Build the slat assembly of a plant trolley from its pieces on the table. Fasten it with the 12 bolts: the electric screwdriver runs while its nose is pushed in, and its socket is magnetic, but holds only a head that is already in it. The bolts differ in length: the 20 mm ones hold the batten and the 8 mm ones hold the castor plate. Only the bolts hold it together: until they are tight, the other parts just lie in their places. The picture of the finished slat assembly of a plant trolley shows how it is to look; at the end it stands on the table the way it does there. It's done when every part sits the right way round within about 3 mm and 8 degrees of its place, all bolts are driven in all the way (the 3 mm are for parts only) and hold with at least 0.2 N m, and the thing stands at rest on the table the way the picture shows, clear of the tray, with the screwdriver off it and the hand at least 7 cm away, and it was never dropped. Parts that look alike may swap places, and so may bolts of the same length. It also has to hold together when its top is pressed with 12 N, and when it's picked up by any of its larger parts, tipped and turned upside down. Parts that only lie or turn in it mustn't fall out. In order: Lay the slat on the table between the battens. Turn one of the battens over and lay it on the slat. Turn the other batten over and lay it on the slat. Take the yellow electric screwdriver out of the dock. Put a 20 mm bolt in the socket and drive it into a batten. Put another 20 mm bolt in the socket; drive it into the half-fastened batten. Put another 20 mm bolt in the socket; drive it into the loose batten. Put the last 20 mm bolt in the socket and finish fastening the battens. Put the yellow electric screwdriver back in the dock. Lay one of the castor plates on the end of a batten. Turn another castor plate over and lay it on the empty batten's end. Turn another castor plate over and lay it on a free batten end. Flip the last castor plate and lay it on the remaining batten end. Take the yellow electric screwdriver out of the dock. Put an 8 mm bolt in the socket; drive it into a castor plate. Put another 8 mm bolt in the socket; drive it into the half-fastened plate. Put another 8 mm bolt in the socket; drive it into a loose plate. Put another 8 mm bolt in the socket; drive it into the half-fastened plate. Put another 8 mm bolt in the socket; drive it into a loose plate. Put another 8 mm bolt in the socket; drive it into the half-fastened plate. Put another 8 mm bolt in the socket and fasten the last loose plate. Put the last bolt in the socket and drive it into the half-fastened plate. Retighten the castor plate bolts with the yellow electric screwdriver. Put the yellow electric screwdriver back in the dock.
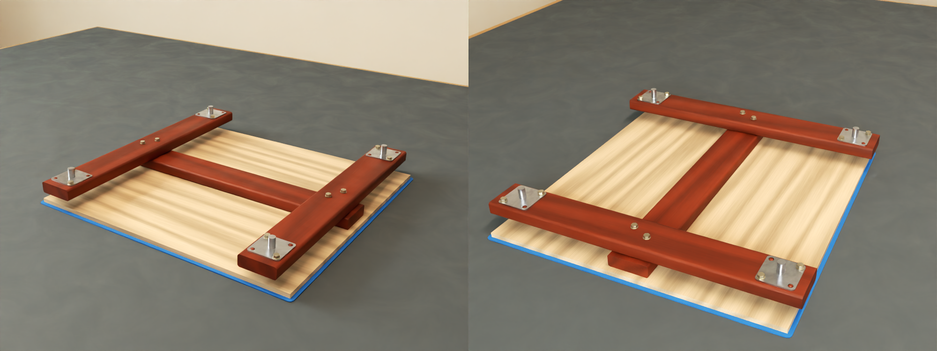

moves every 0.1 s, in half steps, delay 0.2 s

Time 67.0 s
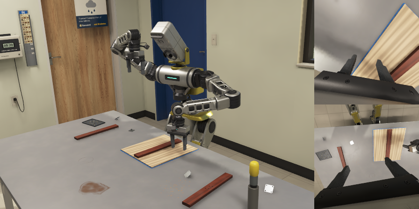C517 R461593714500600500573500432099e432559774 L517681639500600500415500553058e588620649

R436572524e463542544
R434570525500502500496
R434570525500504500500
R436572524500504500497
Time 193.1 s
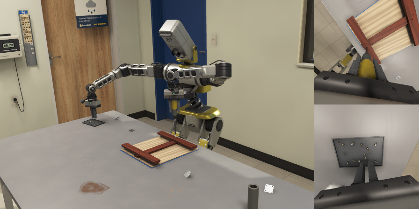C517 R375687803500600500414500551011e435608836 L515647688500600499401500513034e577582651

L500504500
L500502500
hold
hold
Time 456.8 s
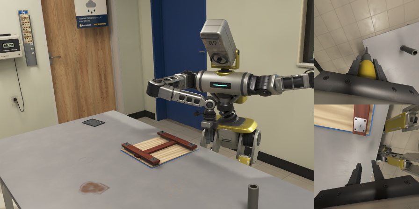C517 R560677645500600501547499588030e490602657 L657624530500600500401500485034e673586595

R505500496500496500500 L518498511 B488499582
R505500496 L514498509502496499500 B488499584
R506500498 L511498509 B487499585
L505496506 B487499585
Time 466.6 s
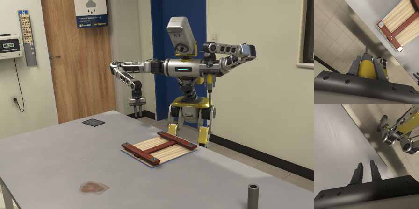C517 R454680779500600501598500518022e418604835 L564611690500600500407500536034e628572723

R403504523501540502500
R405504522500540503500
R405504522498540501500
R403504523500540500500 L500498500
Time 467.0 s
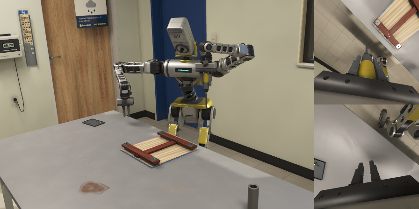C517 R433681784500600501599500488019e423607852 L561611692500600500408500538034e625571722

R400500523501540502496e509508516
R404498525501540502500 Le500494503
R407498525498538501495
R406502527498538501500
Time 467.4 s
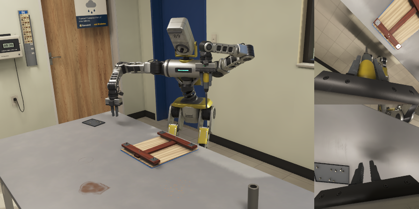C517 R413681789500600501591500459014e425608857 L561611692500600500408500538034e625571722

R403506526501540502500
R402506525501540502500
R406506524500540500497
R413510524500536500500
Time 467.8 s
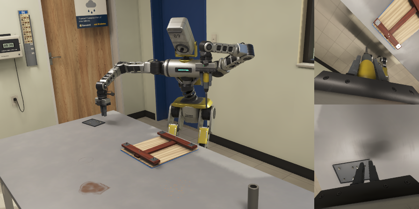C517 R392682795500600501576500435014e425608857 L561611692500600500408500538034e625571723

R425516520500530503500
R454524511500520503500
R481526504
R496518501
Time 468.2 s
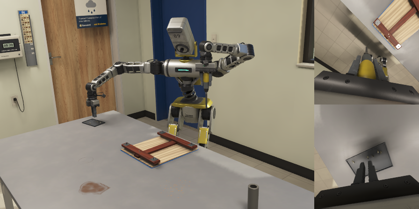C517 R375684799500600500558500418011e422607850 L561611692500600500408500538034e625571723

hold
R500500500500500500500
hold
hold
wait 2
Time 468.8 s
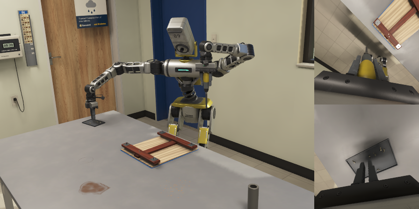C517 R374687799500600500556500417011e421607847 L561611692500600500408500538034e625571723

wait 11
R502500499500500500503
R505506496500498500500
R508512494500496500495
R511518492500494500500
R511520492500494500500
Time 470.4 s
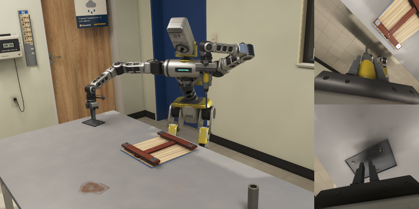C517 R375688799500600500557500418014e421607847 L561611692500600500408500538034e625571723

R507518493500496500500
R502516496
R500512500
R500510500
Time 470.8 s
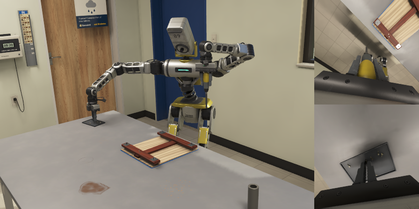C517 R376692797500600500560500420006e421607846 L561611692500600500408500538034e625571723

R500506500
hold
hold
hold
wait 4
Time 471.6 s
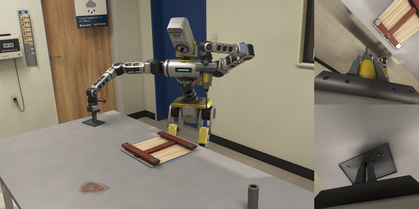C517 R376693797500600500560500420006e421607845 L562611692500600500408500538034e625571723

hold
R500504500500498500504
R500504500500498500504
R500504500500500500504
R500504500500500500504
R500504500500500500504
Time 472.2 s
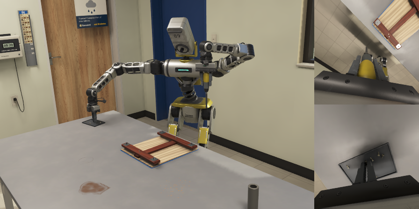C517 R376693797500600500560500420006e421607845 L562611692500600500408500538034e625571723

R500504497500500500490
hold
hold
hold
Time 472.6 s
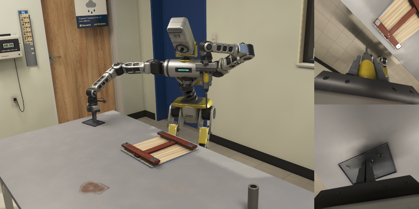C517 R376693797500600500560500420002e420607845 L562611692500600500408500538034e625571723

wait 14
R500500503 L496498501
R498490501 L488500504
R500476497499500498500 L474504512
R515462489499502496500 L453510520
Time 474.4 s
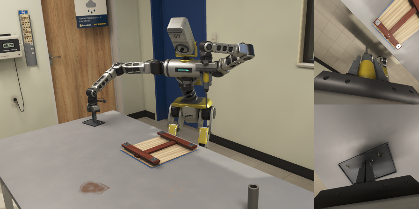C517 R376693797500600500560500420002e421607845 L561611692500600500408500538034e625571723

R532462479497508492500 L434516528
R556474464494514485500 L422518532
R575484453494518478500 L417516536
R586490445494518475500 L414516538e434484491
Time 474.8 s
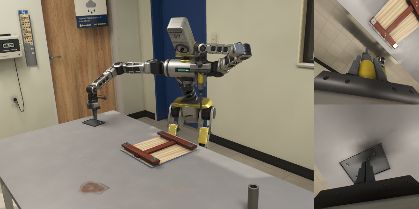C517 R380687795502600499558498419002e421607848 L552613696500600500408500538034e619569720

R591492441493520473500 L414518538
R592492440493520473500 L415520537498500501500
R594490439494520472500 L415522537
R594486442494520472500 L414520535
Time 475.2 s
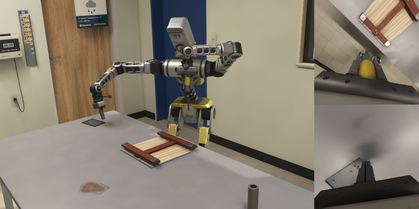C517 R397684784519598493545485412002e421606847 L534617704500600500408500538034e604566718

R592484443494520472500 L416518534
R591488441496518471500 L423520534e427500509
R591490441498518470500e492494469 L436524527
R589490443499518471500 L462526515
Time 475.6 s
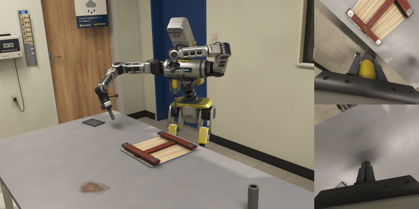C517 R417681771536592485527474407002e420606843 L516622711500600499408500538034e588566718

R591488441499518471500 L486522505
R591486441500518470500 L500514500
R590484440500516470500e494500455
R587484439502516469500 Le502504503
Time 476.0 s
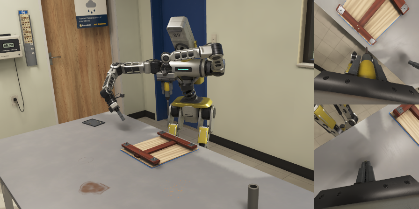C517 R433680760551584479511470405002e419606836 L507626715500600499408500538034e579567718

R589484438503516470500e497504448
R591484441503514470500
R592482443502514469500
R590486447504514468500
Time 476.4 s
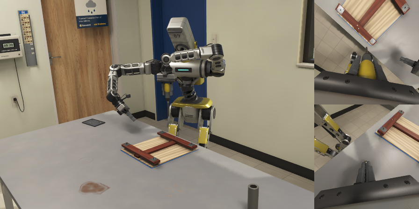C517 R455676746567569473490472404002e418608826 L507628715500600499408500538034e579568718

R589482445505512469500e507518445
R588482444505510469500
R586484442506510468500
R586488442506510468500e518536440
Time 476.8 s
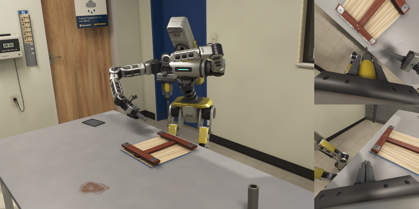C517 R474673734578554468476479405002e419611815 L507628715500600499408500538034e579567718

R588488441506510468500
R585486443505508469500
R577482449504506472500
R555488463505504479500
